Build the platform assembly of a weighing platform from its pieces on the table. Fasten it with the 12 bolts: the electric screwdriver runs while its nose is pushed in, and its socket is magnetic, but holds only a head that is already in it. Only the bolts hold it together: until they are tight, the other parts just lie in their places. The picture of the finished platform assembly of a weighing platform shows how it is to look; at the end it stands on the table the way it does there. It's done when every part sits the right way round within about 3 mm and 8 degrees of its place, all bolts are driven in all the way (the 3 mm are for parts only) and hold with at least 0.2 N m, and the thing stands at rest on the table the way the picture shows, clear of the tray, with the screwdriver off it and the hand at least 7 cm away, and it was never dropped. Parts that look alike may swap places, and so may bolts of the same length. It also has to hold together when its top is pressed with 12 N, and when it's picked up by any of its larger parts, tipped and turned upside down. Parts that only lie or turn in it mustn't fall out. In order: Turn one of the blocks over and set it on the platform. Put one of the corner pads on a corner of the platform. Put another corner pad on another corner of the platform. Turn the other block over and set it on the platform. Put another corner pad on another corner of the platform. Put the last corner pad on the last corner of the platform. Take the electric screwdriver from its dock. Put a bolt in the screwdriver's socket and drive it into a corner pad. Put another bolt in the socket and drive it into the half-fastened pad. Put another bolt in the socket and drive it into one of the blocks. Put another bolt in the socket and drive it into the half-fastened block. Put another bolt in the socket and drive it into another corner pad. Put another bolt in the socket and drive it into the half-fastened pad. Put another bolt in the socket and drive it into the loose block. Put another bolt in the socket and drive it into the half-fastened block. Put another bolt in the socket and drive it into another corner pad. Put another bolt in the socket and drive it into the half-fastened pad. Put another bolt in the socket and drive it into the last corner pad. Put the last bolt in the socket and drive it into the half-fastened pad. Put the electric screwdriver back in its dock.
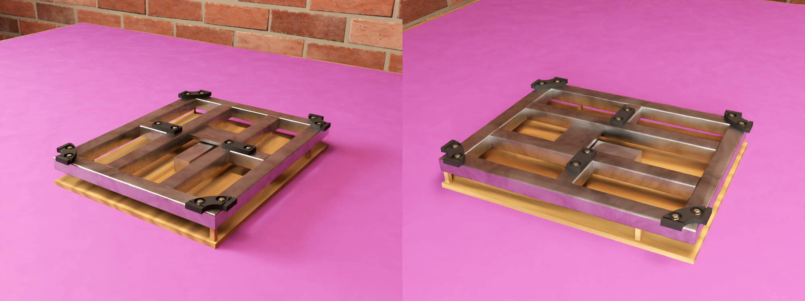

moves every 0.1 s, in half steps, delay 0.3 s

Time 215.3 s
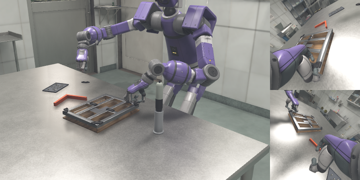C521 R427631674501600499494500400016t517525607i517569607m507543574r490540566e456587766 L502649596500600501599500512016t517475607i517431608m506457574r490460566e597618613

L526420484528498504500
L548424471544496505500
L568436463556494507500
L581454457562490511500
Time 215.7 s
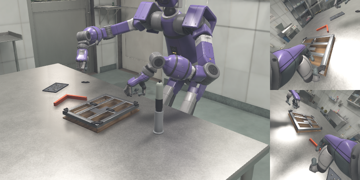C521 R427631674501600499494500400016t517525607i517569607m507543574r490540566e456587766 L503640596500600504599500512016t517475607i517431608m506457574r490460566e596614610

L589472453566488513500e542498503
L595484453566484515500
L597488453564480515500
L597492453560474517500
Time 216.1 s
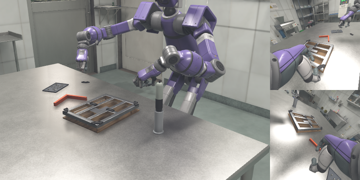C521 R427631674501600499494499400016t517525607i517569607m507543574r490540566e456587766 L516623590492590542598500517016t517475607i517431608m506457574r490460566e602609607

L593494451558470519500
L585494443552464521500
L575494433546458523500
L555494421538452525500
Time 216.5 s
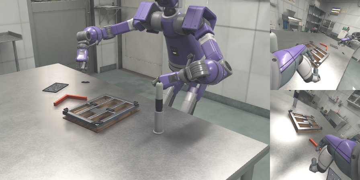C521 R427631674501600499494499400016t517525607i517569607m507543574r490540566e456587766 L536619581473559576595501533016t517475607i517431608m506457574r490460566e612610609

L531496414532448526500
L505498412524442524500
L487498416518440518500
L479498424512440514500
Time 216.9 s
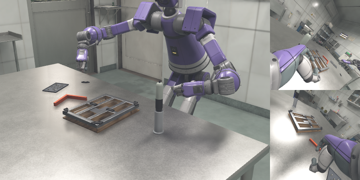C521 R427631674501600499494499400016t517525607i517569607m507543574r490540566e456587766 L551616566441524578580501560016t517475607i517431608m506457574r490460566e618612613

L477498436506448510500
L477500448502460506500
L479498460500476502500
L488498476500488500500
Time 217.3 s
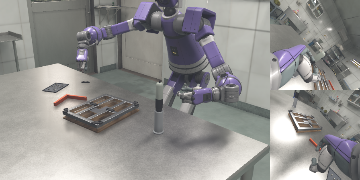C521 R427631674501600499494500400016t517525607i517569607m507543574r490540566e456587766 L550614549415504552552500585016t517475607i517431608m506457574r490460566e616618618

L494500492
L498502500500498500500
hold
hold
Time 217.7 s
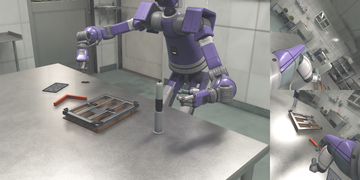C521 R427631674501600500494500400016t517525607i517569607m507543574r490540566e456587766 L546613537404500529529500596016t517475607i517431608m506457574r490460566e613620619

hold
R498502504
R498506512500498500500e506510506
R496512520e512518512
R494516528498498498500e516520516
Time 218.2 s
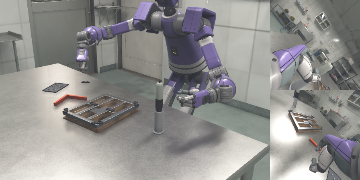C521 R427631674501600499494500400016t517525607i517569607m507543574r490540566e456587766 L545613537404500528528500596016t517475607i517431608m506457574r490460566e612620619

R490518536e518522520
R487522546e522524526
R487524556500500498500e526524528
R485524564e530520532
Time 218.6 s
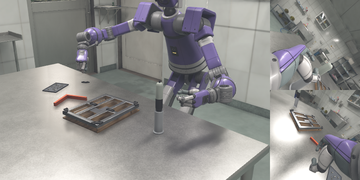C521 R426633678501600499495499400016t517525607i517569607m507543574r490540566e458590768 L545613537404500528528500596016t517475607i517431608m506457574r490460566e612620620

R485522566e530516532
R487520568502500502500e530514534
R489516564e526510530
R489512556502502502500
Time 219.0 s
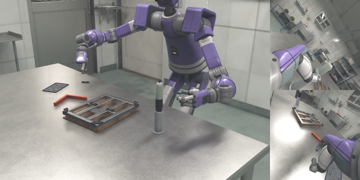C521 R424638690502600498495498400016t517525607i517569607m507543574r490540566e464595774 L545613537404500528528500596016t517475607i517431608m506457574r490460566e613620619

R491508544504502502500e516500520
R494506530
R498504514
hold
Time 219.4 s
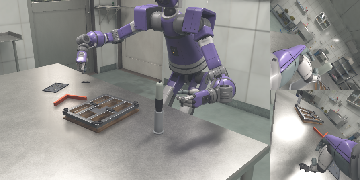C521 R421642704501600498495498400016t517525607i517569607m507543574r490540566e470597781 L545613537404500528528500596016t517475607i517431608m506457574r490460566e613620619

hold
R500500500
hold
hold
hold
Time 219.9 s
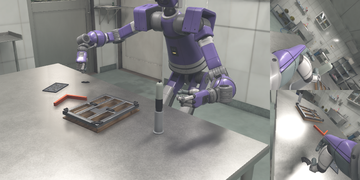C521 R420643708500600500494500400016t517525607i517569607m507543574r490540566e472597783 L545613537404500528528500596016t517475607i517431608m506457574r490460566e613620619

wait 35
R500502500
R500506500
R500522500
R500542500
R502550500
R500546500
R500540500
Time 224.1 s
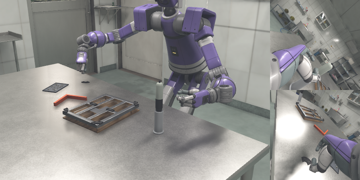C521 R420645708500600500494500400016t517525607i517569607m507543574r490540566e472598782 L545613537404500528528500596016t517475607i517431608m506457574r490460566e613620619

R500532502
R500520500
R500508500
hold
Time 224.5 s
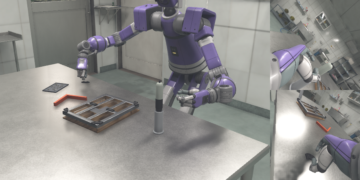C521 R420655708500600500494500400016t517525607i517569607m507543574r490540566e473603781 L545613537404500528528500596016t517475607i517431608m506457574r490460566e613620619

hold
hold
hold
hold
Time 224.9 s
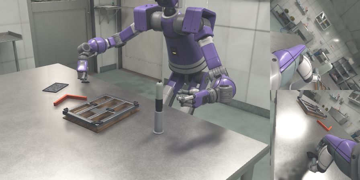C521 R420657708500600500494500400016t517525607i517569607m507543574r490540566e474604780 L545613537404500528528500596016t517475607i517431608m506457574r490460566e613620619

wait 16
R500502500
R500510500
R500516500
R500514500
R500510500
R500506500
hold
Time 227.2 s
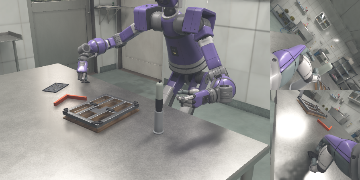C521 R420659708500600500494500400016t517525607i517569607m507543574r490540566e474605780 L545613537404500528528500596016t517475607i517431608m506457574r490460566e613620619

Rt500503500i500498501
Rt500505500i500496501
Ri500495501
R500502500t500503500i501495500
Rt500502500i501495500
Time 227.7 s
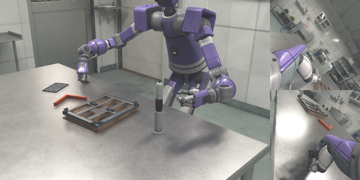C521 R420660708500600500494500400016t517525607i517568607m507543574r490540566e474605779 L545613537404500528528500596016t517475607i517431608m506457574r490460566e613620619

Ri501495500
Rt500502500i500495500
Rt500503500i500498500
Rt500500499
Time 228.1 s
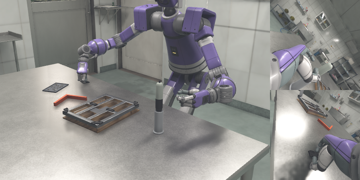C521 R420660708500600500494500400008t517530607i518563608m507543574r490540566e474605779 L545614537404500528528500596016t517475607i517431608m506457574r490460566e613620619

Rt501502498i501497498m500500498r500500498
Rt501505497i501495497m500500497r500500497
Rm500500497
Rt500506498i501493498m500500497r500500497
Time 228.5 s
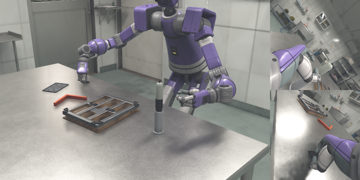C521 R420660708500600500494500400005t517531607i518560608m507543574r490540566e474605779 L545613537404500528528500596016t517475607i517431608m506457574r490460566e613620619

Rm500500497r500500497
Ri501493497m500500497
Rm500500497r500500497
Rm500500497
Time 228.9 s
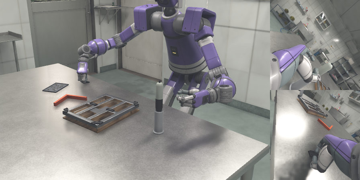C521 R420661708500600500494500400005t518532606i518560608m507543571r490540563e474605779 L545613537404500528528500596016t517475607i517431608m506457574r490460566e613620619

Rm500500497r500501497
Rm500500497
Rr500501498
Rm500501498r500501498
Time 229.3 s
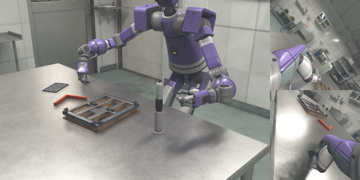C521 R420660708500600500494500400005t518532607i518560608m507544567r490540560e474605779 L545613537404500528528500596016t517475607i517431608m506457574r490460566e613620619

hold
Rr500501499
hold
hold
hold
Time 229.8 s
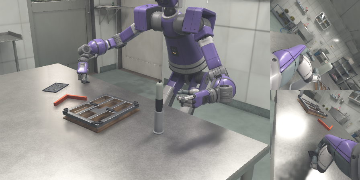C521 R420660708500600500494500400005t518532607i518560608m507545563r490543556e474605779 L545613537404500528528500596016t517475607i517431608m506457574r490460566e613620619

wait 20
R500498500
R500482500
R500458498
R504434492
R508418482
R520420464500498498500
R531430444500496498500
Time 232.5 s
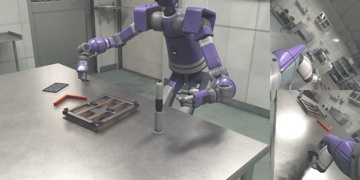C521 R420658708500600500494500400005t518532607i518559608m507545563r490543556e474603780 L545613537404500528528500596016t517475607i517431608m506457574r490460566e613620619

R539452425500496500500
R545470413500496500500
R549486409498496500500
R549494405498494500500
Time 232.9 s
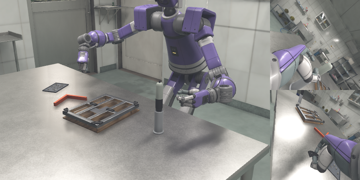C521 R423641702500600500495500400005t518532607i518559608m507545563r490543556e470597780 L545613537404500528528500596016t517475607i517431608m506457574r490460566e613620619

R549500405498494500500
R549500405498494500500
R549500407500494502500
R547500409498496502500t499506496
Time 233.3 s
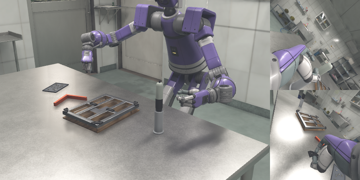C521 R434635681500600500499500400005t518532607i518559608m507545563r490543556e465601769 L545613537404500528528500596016t517475607i517431608m506457574r490460566e613620620

R549500407498496500500
R547500409500494500500
R547502409t500505497
R545510413498496502500
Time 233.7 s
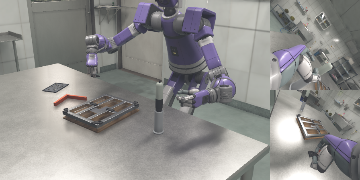C521 R445636660500600500503500400005t518532607i518559608m507545563r490543556e463609752 L545613537404500528528500596016t517475607i517431608m506457574r490460566e613620620

R543520419
R535530434498498500500
R525542454
R514546472
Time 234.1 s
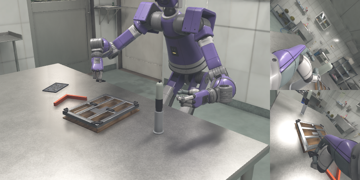C521 R455636641499600500507500400005t517532607i518560608m507545563r490543556e464613733 L545613537404500528528500596016t517475607i517431608m506457574r490460566e613620620

R506540490
R502532498
hold
R500504500
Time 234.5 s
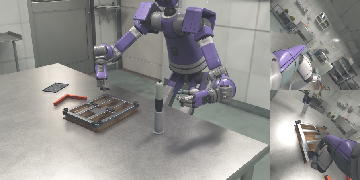C521 R460643630500600500508500400005t517532607i518560608m507545563r490543556e468616724 L545614537404500528528500596016t517475607i517431608m506457574r490460566e613620619

hold
hold
R500500500500498500500
hold
hold
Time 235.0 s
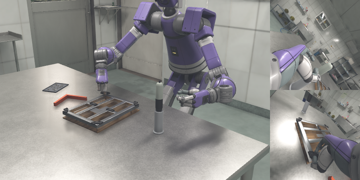C521 R461649629499600499508499400005t517532607i518560608m507545563r490543556e469617724 L545613537404500528528500596016t517475607i517431608m506457574r490460566e613620619

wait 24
R500500500500502498500
R500502500500504494500
R500504500502504492500
R500504498502504490500
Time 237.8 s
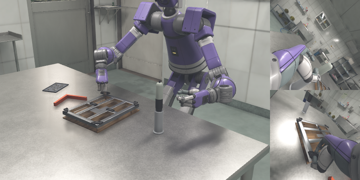C521 R461649629499600499509499400005t517532607i518560608m507545563r490543556e469617724 L545613537404500528528500596016t517475607i517431608m506457574r490460566e613620619

R500502498
R500504500500502496500
R500506500
R500506500500500500500
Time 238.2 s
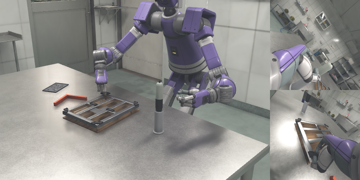C521 R461649629504600500506500400005t517532607i518560608m507545563r490543556e469617724 L545613537404500528528500596016t517475607i517431608m506457574r490460566e613620619

R500504500
hold
hold
hold
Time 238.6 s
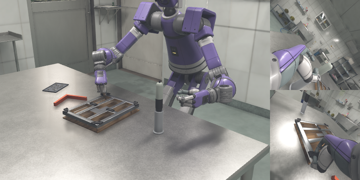C521 R461650629507600500505500400005t517532607i518560608m507545563r490543556e470618724 L545613537404500528528500596016t517475607i517431608m506457574r490460566e613620619

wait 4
R500502500
hold
hold
hold
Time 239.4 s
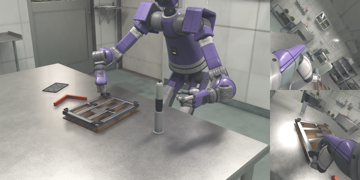C521 R461650629507600500505500400005t517532607i518560608m507545563r490543556e470618724 L545613537404500528528500596016t517475607i517431608m506457574r490460566e613620619

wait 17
Lt500501502i499498504m500500503
Lt501509511i499488513m499497518r500501510
Lt500522517i501474517m498478541r499495533
Ri502492496 Lt500531514i503472512m498455545r498464553
Lt498527505i504481503m499446531r497437543
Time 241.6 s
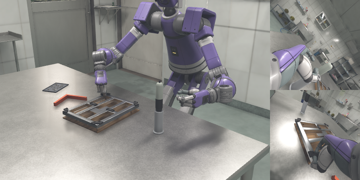C521 R461651629506600500505500400005t517532607i518560608m507545563r490543556e470618724 L545613537404500528528500596016t517475607i517431609m506457574r490460566e613620619

Lt498516499i504490499m500460511r498440520
Li502495499m500478501r500471502
Lm500490499r500488498
hold
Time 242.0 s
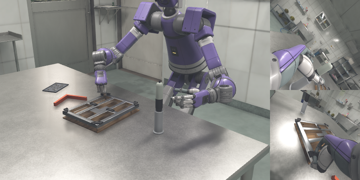C521 R461651629506600500505500400005t517532607i519560608m507545563r490543556e470618724 L545613537404500528528500596083t517506625i519399626m504416624r487428620e613620619

hold
hold
Rt500502499i500496498 L494500500t500496501i500507501m500505500r501506500
Rt501500500i500499500 L482500504
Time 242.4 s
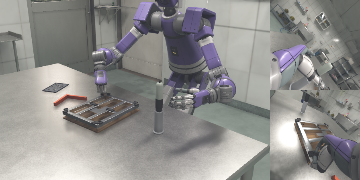C521 R461651629506600500505500400005t518532607i519560608m507545563r490543556e470618724 L545613537404500528528500596096t515512623i521394624m504394625r487395622e613620619

Rt500499500i500501500 L474500508t500495501m500505500r500505500
Rt500498500i500502500 L472500508t500494501i500502501m500501500
R500500500t500497500i500503500 L480500506t499498500i500499500m500502500
R500494500t500496500i500503500 L490500502
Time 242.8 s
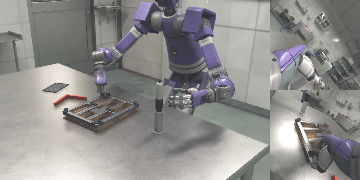C521 R461651629507600500505500400005t518532607i519560608m507545563r490543556e470618724 L543613538404500529529500596094t516508624i521401625m504398625r488399621e612621620

R500488500t499494500i499507500m500499504r500499504 L498500500
R500482500t500496500m500498507r500499505
R498472500t500498500m500499508r500499505
R498454502m499500506r500499506
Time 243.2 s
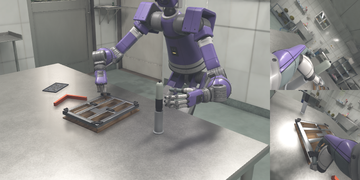C521 R461650629507600500505500400011t518528607i519563608m507545563r490543556e470618724 L539613539404500529529500596090t515505624i521400625m504400625r487400621e610622620

R488442514500506500500i499500500m499501504r500499505
R472432536500512500500m500501503r500499504
R457442559500522502500m500500502
R445462573500532502500m500500501
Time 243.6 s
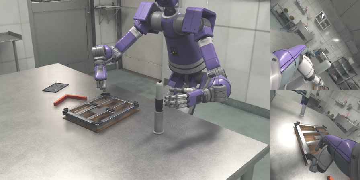C521 R461644629506600500505500400016t517525607i518568608m507543571r490541562e468616723 L539613539404500528528500596090t515505624i521400625m504400625r487400621e610622620

R441484581502542502500
R439494581502552504500
R437498583502556504500
R437500581504554504500
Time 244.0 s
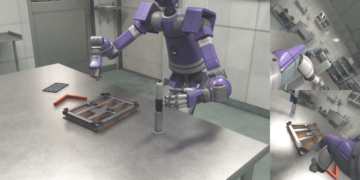C521 R452632641505600498488499401016t517525607i517568608m506543574r490540566e464612733 L539613539404500529529500596090t515505624i521400625m504400625r487400621e610622620

R439502579504550504500
R447500567502538502500e509496544
R455500559502528502500
R465500546502518502500
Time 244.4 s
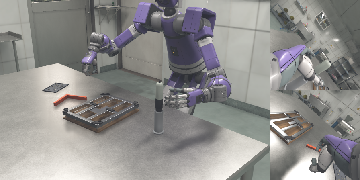C521 R437631661502600499447500415016t517525607i517568608m506543574r490540566e464611748 L539613539404500529529500596090t515505624i521400625m504400625r487400621e610622620

R476500530502510502500
R488500514
hold
hold
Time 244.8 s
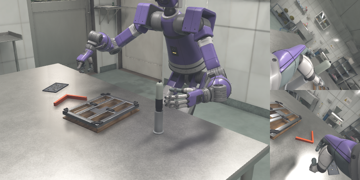C521 R428631673500600499432499427016t517525607i517568608m506543574r490540566e465610757 L539613539404500529529500596090t515505624i521400625m504400625r487400621e610622620

R500500500
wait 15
L490500504
L476500506
L458500511
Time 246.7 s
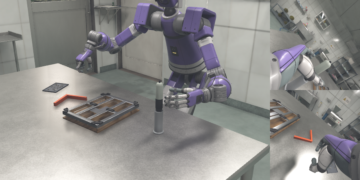C521 R427631674500600500431500428016t517525607i517568608m506543574r490540566e465609758 L539613539404500528528500596090t515505624i521400625m504400625r487400621e610622620

L446500515
L440500517
L436500517
L440500517
